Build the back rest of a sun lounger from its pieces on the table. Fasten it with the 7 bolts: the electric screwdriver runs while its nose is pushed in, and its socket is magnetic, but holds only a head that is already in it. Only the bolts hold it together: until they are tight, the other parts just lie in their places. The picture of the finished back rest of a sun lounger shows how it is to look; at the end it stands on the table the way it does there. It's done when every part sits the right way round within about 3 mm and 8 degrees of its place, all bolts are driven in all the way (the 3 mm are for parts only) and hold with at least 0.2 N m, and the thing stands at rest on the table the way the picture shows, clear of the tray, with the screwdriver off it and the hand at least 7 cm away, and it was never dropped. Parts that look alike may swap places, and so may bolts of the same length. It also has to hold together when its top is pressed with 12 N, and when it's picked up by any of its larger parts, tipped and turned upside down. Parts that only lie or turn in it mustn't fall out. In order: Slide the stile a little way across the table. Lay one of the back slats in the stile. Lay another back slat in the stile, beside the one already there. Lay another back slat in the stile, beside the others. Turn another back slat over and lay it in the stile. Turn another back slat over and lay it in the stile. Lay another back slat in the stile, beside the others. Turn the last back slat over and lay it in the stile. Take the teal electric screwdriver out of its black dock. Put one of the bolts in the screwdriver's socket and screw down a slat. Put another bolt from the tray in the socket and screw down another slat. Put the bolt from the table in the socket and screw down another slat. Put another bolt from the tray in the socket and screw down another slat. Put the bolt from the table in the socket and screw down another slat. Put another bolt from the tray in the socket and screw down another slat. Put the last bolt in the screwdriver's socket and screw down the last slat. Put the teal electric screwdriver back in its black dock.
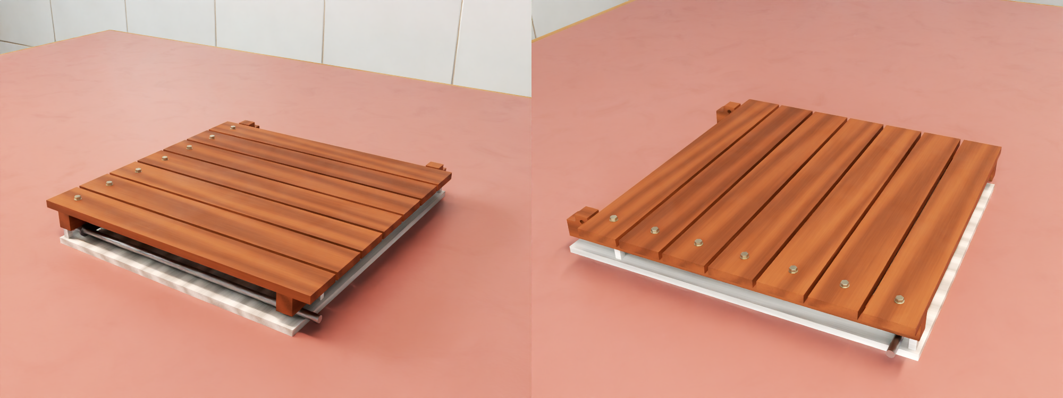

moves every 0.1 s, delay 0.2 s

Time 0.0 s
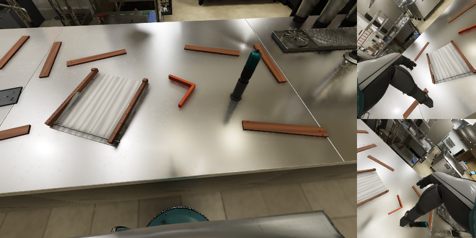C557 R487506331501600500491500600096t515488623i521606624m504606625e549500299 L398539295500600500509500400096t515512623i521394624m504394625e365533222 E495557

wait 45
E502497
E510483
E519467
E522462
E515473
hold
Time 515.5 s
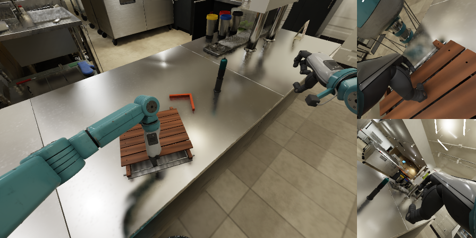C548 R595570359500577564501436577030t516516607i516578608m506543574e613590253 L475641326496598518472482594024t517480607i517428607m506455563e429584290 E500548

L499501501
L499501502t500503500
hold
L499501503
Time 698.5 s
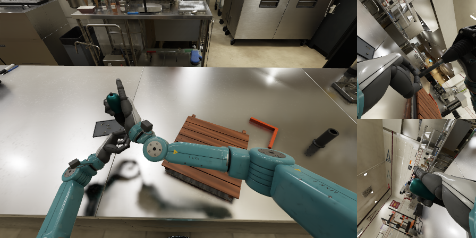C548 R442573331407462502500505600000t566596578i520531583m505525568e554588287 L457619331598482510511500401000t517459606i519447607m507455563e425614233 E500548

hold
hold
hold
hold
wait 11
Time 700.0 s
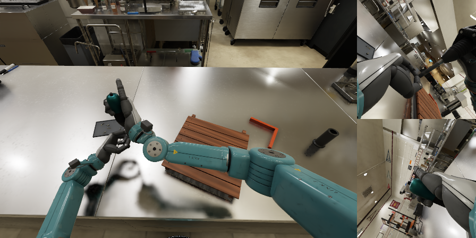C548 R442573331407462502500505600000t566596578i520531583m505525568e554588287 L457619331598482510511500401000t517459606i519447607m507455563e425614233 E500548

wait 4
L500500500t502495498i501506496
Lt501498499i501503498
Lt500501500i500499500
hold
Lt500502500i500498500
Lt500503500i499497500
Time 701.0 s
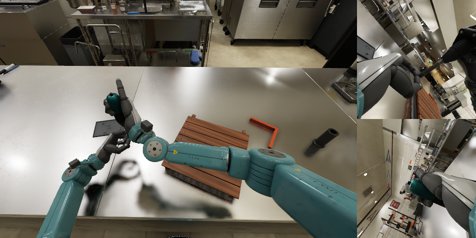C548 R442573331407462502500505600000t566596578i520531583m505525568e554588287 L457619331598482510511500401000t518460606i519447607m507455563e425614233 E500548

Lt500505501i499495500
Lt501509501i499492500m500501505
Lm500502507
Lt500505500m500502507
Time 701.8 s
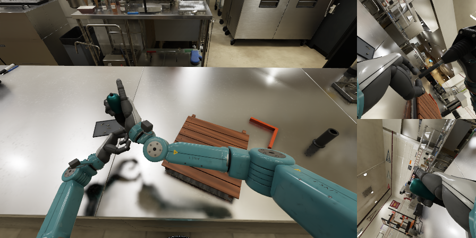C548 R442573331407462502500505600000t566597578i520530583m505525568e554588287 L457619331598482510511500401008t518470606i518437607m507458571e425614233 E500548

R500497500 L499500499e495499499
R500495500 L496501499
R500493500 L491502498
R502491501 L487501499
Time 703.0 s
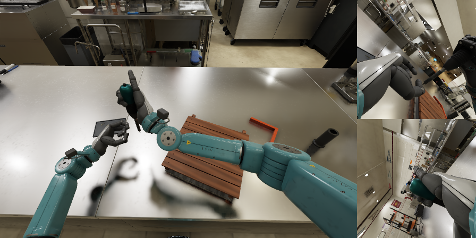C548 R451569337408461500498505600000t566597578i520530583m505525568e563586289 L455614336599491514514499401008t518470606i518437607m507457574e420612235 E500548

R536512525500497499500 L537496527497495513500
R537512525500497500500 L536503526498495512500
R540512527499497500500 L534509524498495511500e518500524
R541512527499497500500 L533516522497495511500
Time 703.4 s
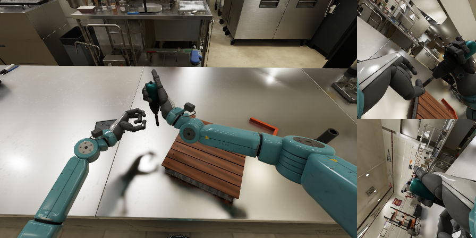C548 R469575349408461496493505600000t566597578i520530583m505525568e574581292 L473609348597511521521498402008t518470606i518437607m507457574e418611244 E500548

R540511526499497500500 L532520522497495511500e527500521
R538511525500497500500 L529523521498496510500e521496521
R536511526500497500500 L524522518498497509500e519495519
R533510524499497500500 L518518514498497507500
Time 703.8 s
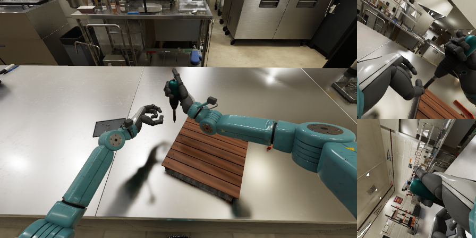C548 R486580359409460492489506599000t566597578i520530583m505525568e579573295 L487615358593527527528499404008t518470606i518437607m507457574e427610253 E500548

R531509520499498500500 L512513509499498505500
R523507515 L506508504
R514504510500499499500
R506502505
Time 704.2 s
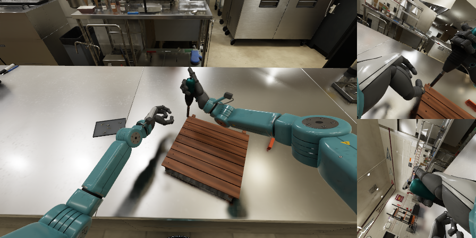C548 R499585368409460489485506599000t566597578i520530583m505525568e576571296 L494623364589536529532500405008t518470606i518437607m507457574e435609259 E500548

hold
hold
L500500500
hold
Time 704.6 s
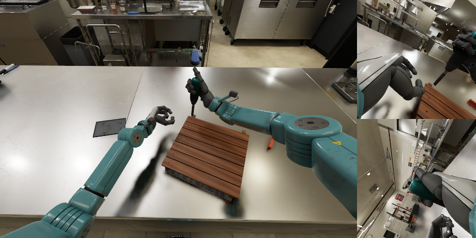C548 R504587372409460487483506598000t566597578i520530583m505525568e574571297 L495624365588537530532500405008t518470606i518437607m507457574e435609260 E500548

hold
hold
hold
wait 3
Li500499502
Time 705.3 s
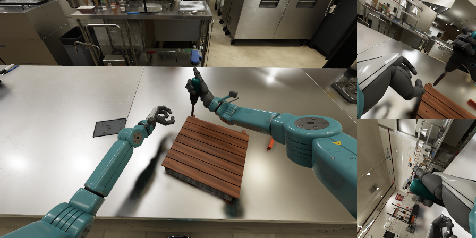C548 R504587372409460487484506598000t566597578i520530583m505525568e574571297 L495624365588537530532500405008t518470606i518437607m507457574e435609260 E500548

Lt500505507i499493509m499499506
Lt500519516i499479517m498491530
Lt500530517i501465514m498464547
Lt500532509i503471506m498441540
Lt499523501i504484500m500455520
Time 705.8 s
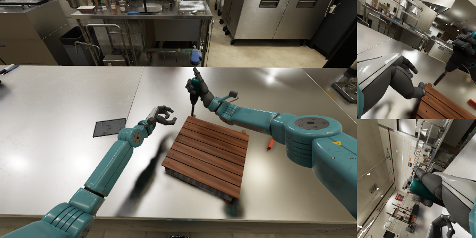C548 R504587372409460488484506598000t566597578i520530583m505525568e574571297 L495624365588537530532500405030t518482619i516420623m505453595e435609260 E500548

Lt498512499i503492499m500474503
Lt498506498m500488499
Lt498503499
Lm500496500
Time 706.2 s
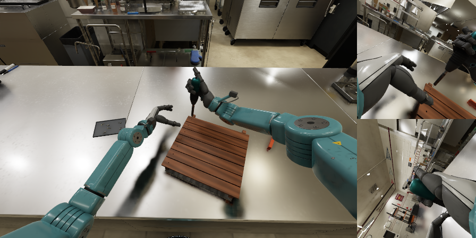C548 R504587372409460488484506598000t566597578i520530583m505525568e574571297 L495624365588537530532500405096t516511624i521395624m504399626e435609260 E500548

hold
hold
hold
hold
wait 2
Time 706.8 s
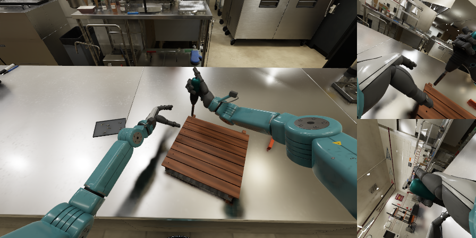C548 R504587372409460488484506598000t566597578i520530583m505525568e574571297 L495624365588537530532500405096t515513623i521396625m504393625e435609260 E500548

hold
hold
hold
hold
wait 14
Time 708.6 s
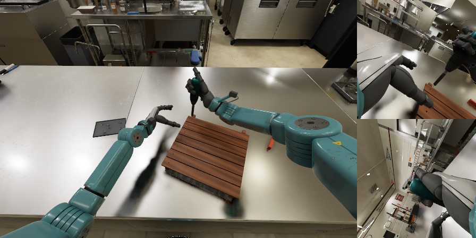C548 R504587372409460488484506598000t566597578i520530583m505525568e574571297 L495624365588537530532500405096t515513623i521396625m504393625e435609260 E500548

hold
hold
hold
hold
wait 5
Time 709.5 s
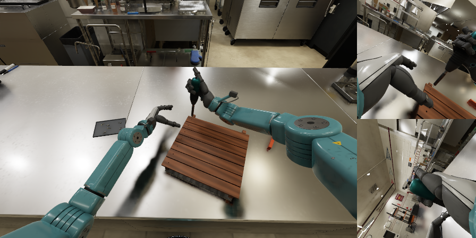C548 R504587372409460488484506598000t566597578i520530583m505525568e574571297 L495624365588537530532500405096t515513623i521396625m504393625e435609260 E500548

hold
hold
hold
hold
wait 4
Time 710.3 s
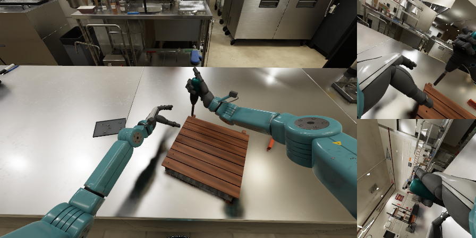C548 R504587372409460488484506598000t566597578i520530583m505525568e574571297 L495624365588537530532500405096t515513623i521396625m504393625e435609260 E500548

hold
hold
hold
hold
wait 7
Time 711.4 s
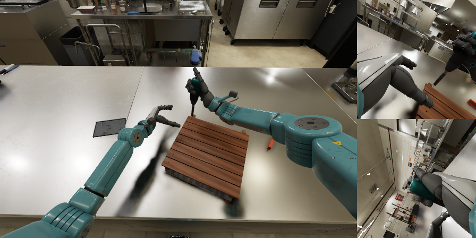C548 R504587372409460488484506598000t566597578i520530583m505525568e574571297 L495624365588537530532500405096t515513623i521396625m504393625e435609260 E500548

hold
hold
hold
hold
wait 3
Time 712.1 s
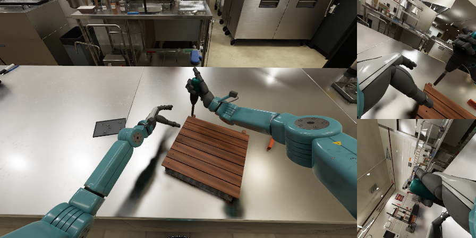C548 R504587372409460488484506598000t566597578i520530583m505525568e574571297 L495624365588537530532500405096t515513623i521396625m504393625e435609260 E500548

hold
hold
hold
hold
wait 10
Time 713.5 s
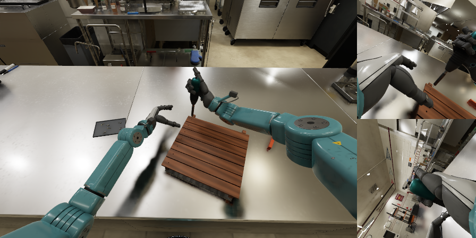C548 R504587372409460488484506598000t566597578i520530583m505525568e574571297 L495624365588537530532500405096t515513623i521396625m504393625e435609260 E500548

hold
hold
hold
hold
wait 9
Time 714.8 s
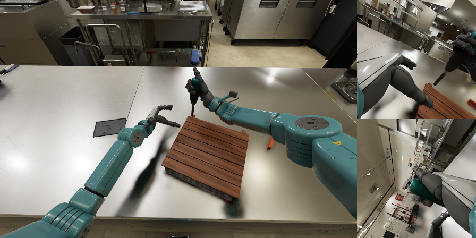C548 R504587372409460488484506598000t566597578i520530583m505525568e574571297 L495624365588537530532500405096t515513623i521396625m504393625e435609260 E500548

hold
hold
hold
hold
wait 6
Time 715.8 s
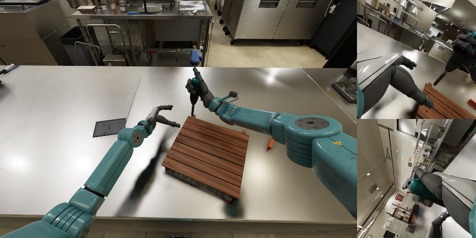C548 R504587372409460488484506598000t566597578i520530583m505525568e574571297 L495624365588537530532500405096t515513623i521396625m504393625e435609260 E500548

hold
hold
hold
hold
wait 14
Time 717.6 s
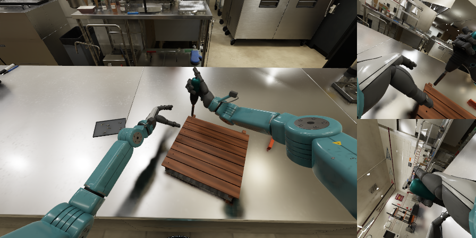C548 R504587372409460488484506598000t566597578i520530583m505525568e574571297 L495624365588537530532500405096t515513623i521396625m504393625e435609260 E500548

hold
hold
hold
hold
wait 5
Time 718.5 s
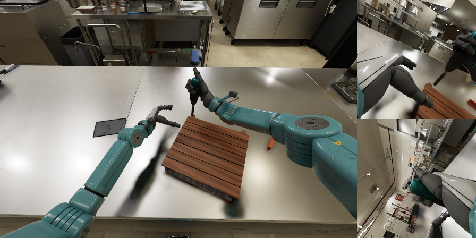C548 R504587372409460488484506598000t566597578i520530583m505525568e574571297 L495624365588537530532500405096t515513623i521396625m504393625e435609260 E500548

hold
hold
hold
hold
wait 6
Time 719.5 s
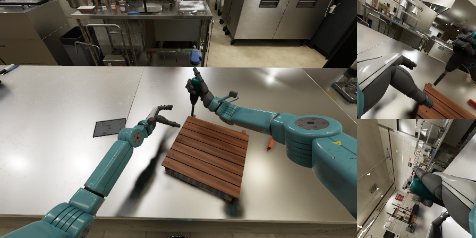C548 R504587372409460488484506598000t566597578i520530583m505525568e574571297 L495624365588537530532500405096t515513623i521396625m504393625e435609260 E500548

hold
hold
hold
hold
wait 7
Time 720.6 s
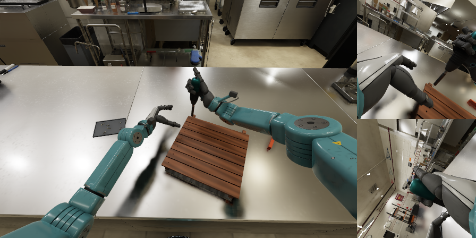C548 R504587372409460488484506598000t566597578i520530583m505525568e574571297 L495624365588537530532500405096t515513623i521396625m504393625e435609260 E500548

hold
hold
hold
hold
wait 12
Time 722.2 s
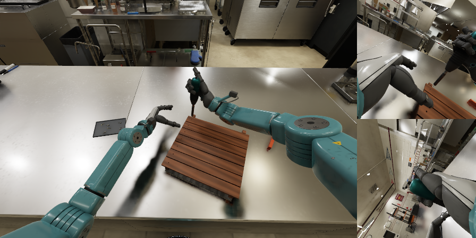C548 R504587372409460488484506598000t566597578i520530583m505525568e574571297 L495624365588537530532500405096t515513623i521396625m504393625e435609260 E500548

hold
hold
hold
hold
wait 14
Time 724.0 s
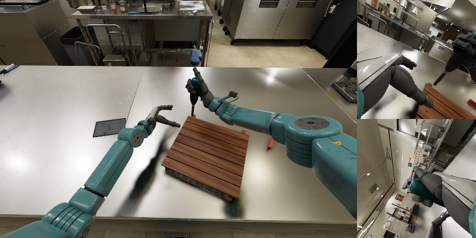C548 R504587372409460488484506598000t566597578i520530583m505525568e574571297 L495624365588537530532500405096t515513623i521396625m504393625e435609260 E500548

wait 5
R499501500
R498502499
R498504498500500500500
R498504499
R498503499
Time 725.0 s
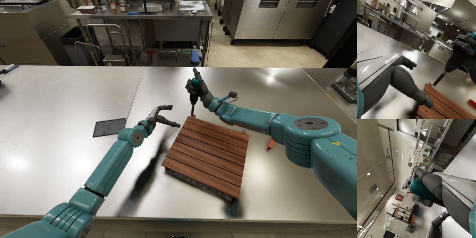C548 R504587372409460488484506598000t566597578i520530583m505525568e573572297 L495624365588537530532500405096t515513623i521396625m504393625e435609260 E500548

hold
hold
hold
R500500500
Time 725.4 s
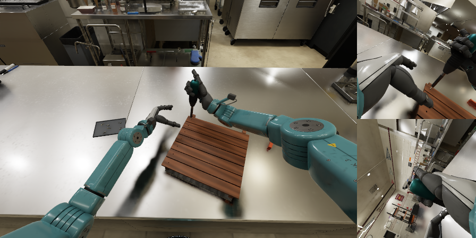C548 R503589371409459488484506598000t566597578i520530583m505525568e572573296 L495624365588537530532500405096t515513623i521396625m504393625e435609260 E500548

hold
hold
hold
hold
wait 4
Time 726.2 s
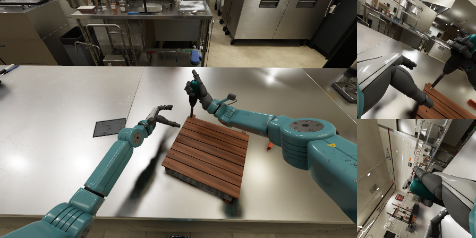C548 R503589371409459488484506598000t566597578i520530583m505525568e572573296 L495624365588537530532500405096t515513623i521396625m504393625e435609260 E500548

hold
hold
hold
hold
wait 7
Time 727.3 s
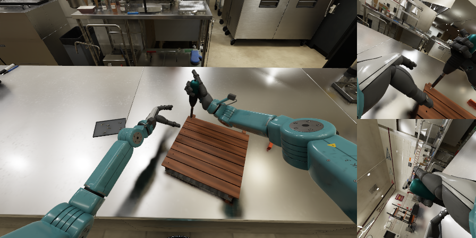C548 R504589371409459488484506598000t566597578i520530583m505525568e572573296 L495624365588537530532500405096t515513623i521396625m504393625e435609260 E500548

hold
hold
hold
hold
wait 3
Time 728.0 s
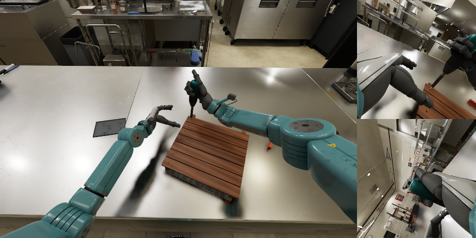C548 R504589371409459488484506598000t566597578i520530583m505525568e572573296 L495624365588537530532500405096t515513623i521396625m504393625e435609260 E500548

hold
hold
hold
hold
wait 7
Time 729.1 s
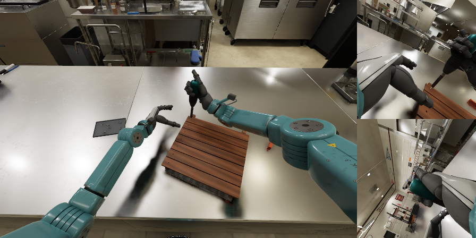C548 R504589371409459488484506598000t566597578i520530583m505525568e572573296 L495624365588537530532500405096t515513623i521396625m504393625e435609260 E500548

hold
hold
hold
hold
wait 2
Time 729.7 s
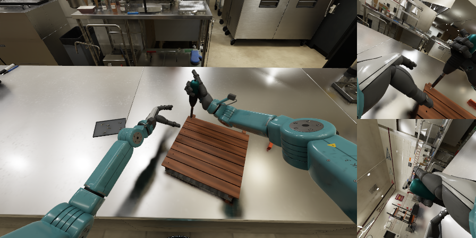C548 R504589371409459488484506598000t566597578i520530583m505525568e572573296 L495624365588537530532500405096t515513623i521396625m504393625e435609260 E500548

hold
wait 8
R500499500
hold
R501498501
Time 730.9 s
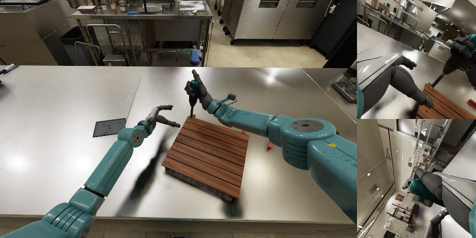C548 R504589371409459488484506598000t566597578i520530583m505525568e572573296 L495624365588537530532500405096t515513623i521396625m504393625e435609260 E500548

hold
hold
hold
hold
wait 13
